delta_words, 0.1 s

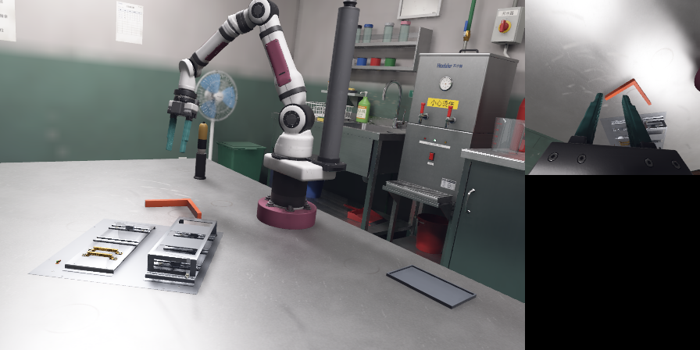R -242 215 1209, -8 97 -22, 94 0 -33, 36. Camera 376, 2 22 98, 100 -10 0

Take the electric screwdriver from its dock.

R left 1 up 19 away 47 tipaway 1 cw 3 tipleft 1 open 5
